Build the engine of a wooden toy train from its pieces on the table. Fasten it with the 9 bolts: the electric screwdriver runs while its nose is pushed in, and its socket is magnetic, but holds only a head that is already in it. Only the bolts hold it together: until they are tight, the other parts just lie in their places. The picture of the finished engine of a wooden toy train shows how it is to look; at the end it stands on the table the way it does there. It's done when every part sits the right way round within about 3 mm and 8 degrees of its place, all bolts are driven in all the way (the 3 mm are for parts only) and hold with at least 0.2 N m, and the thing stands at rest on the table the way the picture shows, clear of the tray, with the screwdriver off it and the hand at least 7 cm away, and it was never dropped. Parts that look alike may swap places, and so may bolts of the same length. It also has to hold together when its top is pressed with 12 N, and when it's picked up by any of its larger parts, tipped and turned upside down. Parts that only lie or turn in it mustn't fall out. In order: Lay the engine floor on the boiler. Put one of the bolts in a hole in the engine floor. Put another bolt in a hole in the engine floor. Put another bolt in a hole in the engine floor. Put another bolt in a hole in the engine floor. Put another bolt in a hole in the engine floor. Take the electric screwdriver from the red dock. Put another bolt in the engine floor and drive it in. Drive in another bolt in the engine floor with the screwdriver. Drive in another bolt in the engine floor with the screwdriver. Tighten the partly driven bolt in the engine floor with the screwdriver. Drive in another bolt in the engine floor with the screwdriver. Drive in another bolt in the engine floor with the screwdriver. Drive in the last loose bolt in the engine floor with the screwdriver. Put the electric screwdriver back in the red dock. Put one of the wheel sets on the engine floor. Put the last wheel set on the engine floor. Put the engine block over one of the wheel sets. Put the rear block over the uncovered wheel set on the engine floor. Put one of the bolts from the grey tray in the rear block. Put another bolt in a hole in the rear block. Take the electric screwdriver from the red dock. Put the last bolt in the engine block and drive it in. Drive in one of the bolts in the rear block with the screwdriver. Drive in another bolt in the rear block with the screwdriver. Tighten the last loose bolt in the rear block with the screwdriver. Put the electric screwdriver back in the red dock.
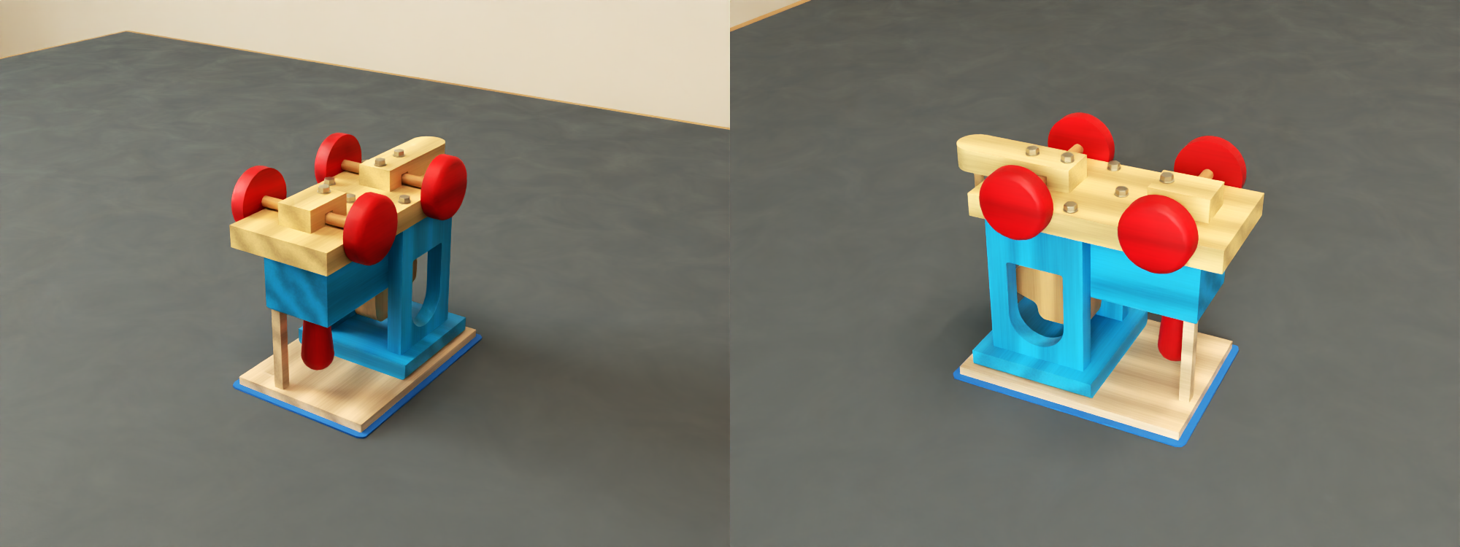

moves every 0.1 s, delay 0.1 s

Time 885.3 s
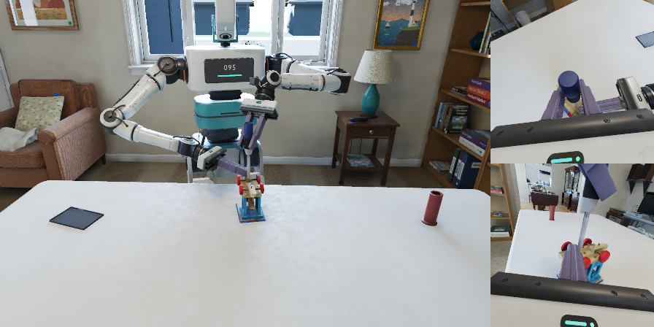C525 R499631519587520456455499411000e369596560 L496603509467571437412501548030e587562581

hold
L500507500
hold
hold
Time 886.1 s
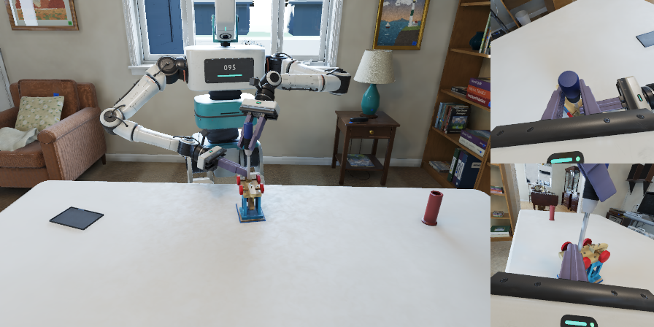C525 R499631519587520456455499411000e369596560 L496603509467571438412501548030e587562581

hold
hold
hold
hold
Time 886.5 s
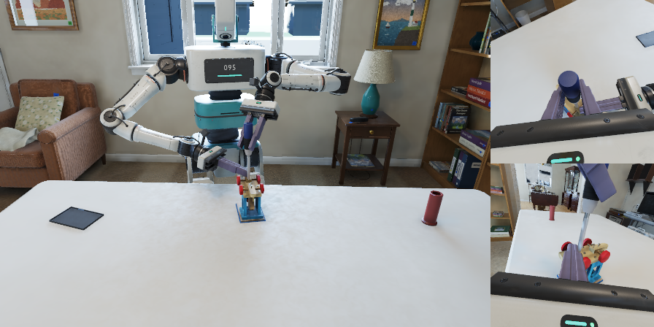C525 R499631519587520456455499411000e369596560 L496603509467571438412501548030e587562581

hold
hold
hold
hold
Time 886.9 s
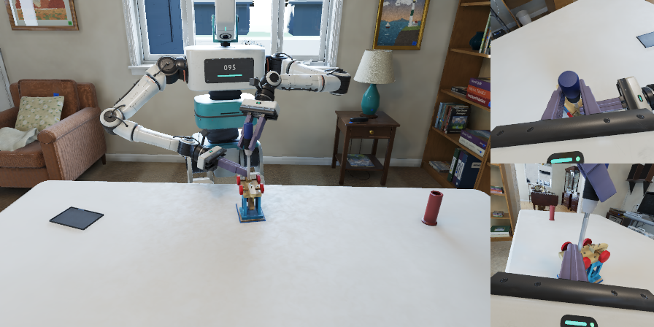C525 R499631519587520456455499411000e369596560 L496603509467571437412501548030e587563581

hold
hold
hold
hold
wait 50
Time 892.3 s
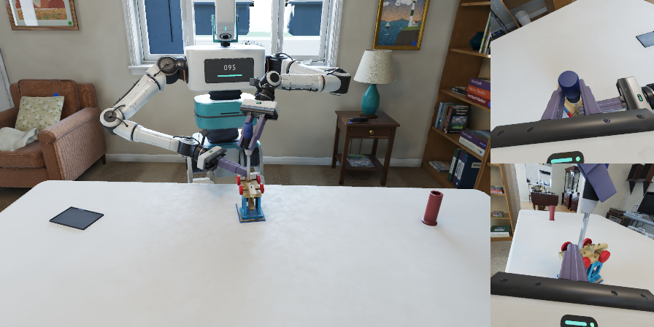C525 R499631519587520456455499411000e369596560 L496603509467571437412501548030e587563581

hold
hold
hold
hold
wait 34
